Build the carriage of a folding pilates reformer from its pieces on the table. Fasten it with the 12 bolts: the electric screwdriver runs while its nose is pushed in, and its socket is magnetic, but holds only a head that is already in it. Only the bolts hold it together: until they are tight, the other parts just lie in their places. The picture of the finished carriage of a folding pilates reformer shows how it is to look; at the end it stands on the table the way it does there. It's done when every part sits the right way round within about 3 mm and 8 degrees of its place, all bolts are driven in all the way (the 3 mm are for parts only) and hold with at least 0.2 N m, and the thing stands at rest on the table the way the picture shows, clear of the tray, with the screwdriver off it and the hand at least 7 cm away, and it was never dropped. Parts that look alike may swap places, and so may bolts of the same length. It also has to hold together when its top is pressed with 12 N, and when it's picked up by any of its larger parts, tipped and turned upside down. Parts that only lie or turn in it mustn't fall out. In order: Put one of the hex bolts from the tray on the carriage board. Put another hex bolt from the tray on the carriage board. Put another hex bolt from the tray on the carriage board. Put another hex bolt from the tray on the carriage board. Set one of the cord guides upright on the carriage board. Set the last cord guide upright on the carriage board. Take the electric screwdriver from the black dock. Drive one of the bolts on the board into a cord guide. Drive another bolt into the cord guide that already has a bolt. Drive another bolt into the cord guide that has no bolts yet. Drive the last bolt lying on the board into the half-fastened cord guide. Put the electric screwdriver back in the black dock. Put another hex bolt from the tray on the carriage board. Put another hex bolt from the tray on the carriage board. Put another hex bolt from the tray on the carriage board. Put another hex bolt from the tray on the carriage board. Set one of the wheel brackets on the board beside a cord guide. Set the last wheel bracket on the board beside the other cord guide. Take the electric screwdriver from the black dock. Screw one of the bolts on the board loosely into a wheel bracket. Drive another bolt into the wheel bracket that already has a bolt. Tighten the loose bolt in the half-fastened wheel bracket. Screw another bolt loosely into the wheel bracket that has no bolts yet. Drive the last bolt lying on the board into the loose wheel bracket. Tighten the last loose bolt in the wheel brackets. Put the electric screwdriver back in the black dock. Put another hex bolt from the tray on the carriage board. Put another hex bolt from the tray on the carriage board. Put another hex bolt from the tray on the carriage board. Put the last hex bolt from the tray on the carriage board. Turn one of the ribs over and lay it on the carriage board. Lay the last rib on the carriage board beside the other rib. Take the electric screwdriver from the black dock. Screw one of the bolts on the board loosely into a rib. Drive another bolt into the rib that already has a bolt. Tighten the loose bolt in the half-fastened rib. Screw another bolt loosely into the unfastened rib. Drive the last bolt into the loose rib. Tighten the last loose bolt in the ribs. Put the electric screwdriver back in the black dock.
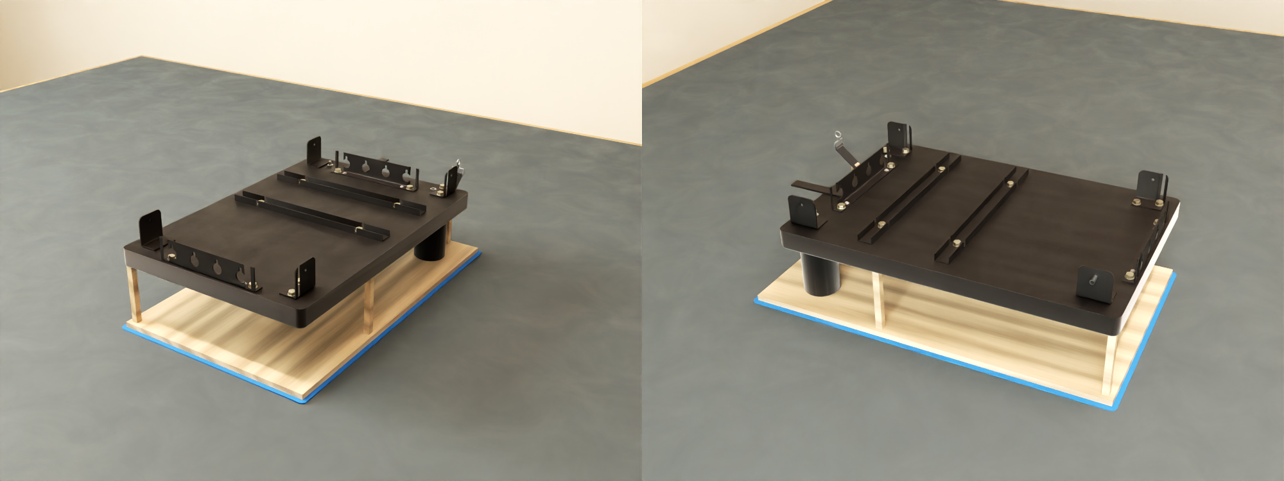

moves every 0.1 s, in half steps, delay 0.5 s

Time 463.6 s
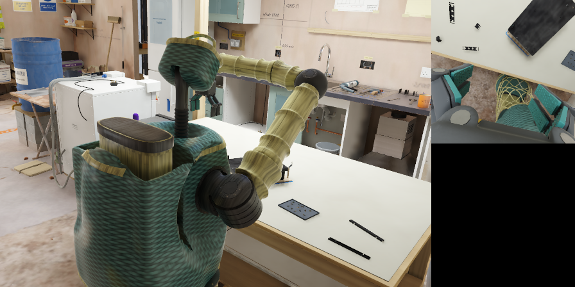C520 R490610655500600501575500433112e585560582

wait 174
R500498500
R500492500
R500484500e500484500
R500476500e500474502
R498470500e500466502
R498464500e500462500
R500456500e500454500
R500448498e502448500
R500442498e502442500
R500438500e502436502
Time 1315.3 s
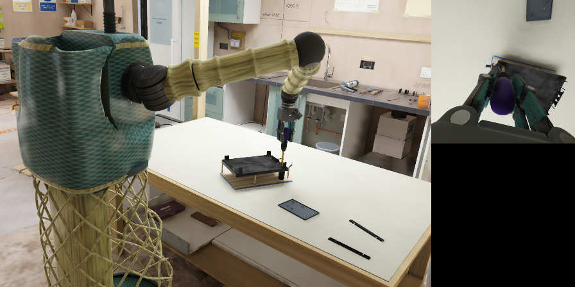C520 R585640674501600502405501468032e574528566

hold
hold
hold
hold
hold
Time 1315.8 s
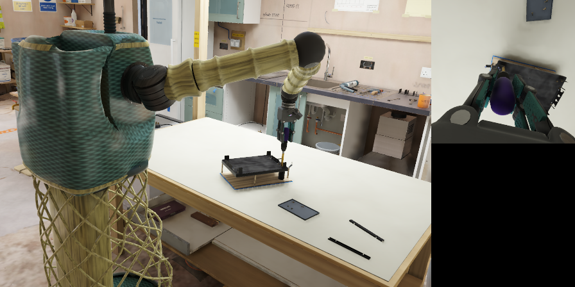C520 R585640674501600502405501468032e574528566

hold
hold
hold
hold
hold
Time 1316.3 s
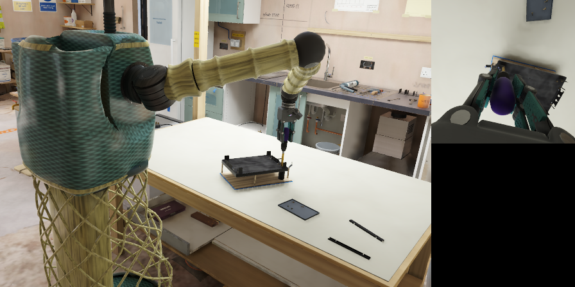C520 R585640674501600502405501468032e574528566

hold
hold
hold
hold
hold
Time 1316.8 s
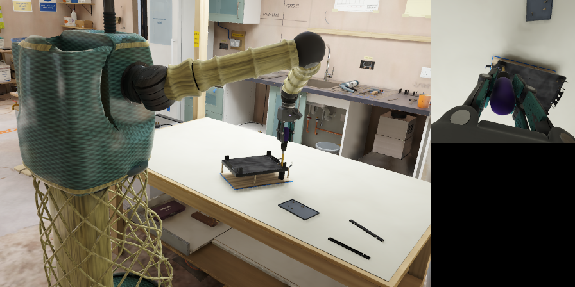C520 R585640674501600502405501468032e574528566

hold
hold
hold
hold
hold
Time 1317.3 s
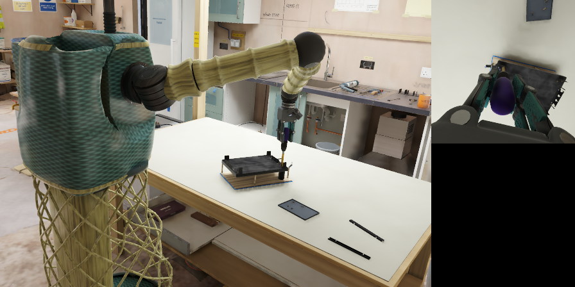C520 R585640674501600502405501468032e574528566

hold
R498500504
hold
R496500502
R496500498
R498500494
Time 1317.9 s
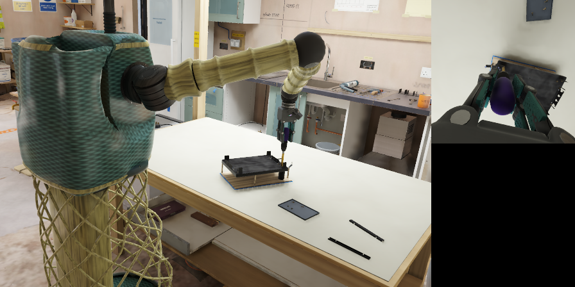C520 R585640674501600502405501468032e574528566

hold
R500500498
R502500500
hold
R500498502
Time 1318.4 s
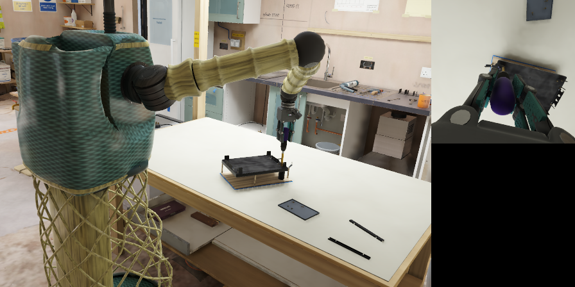C520 R584640674501600503405502468032e574528566

R498498502
hold
R498500502
R496500502
hold
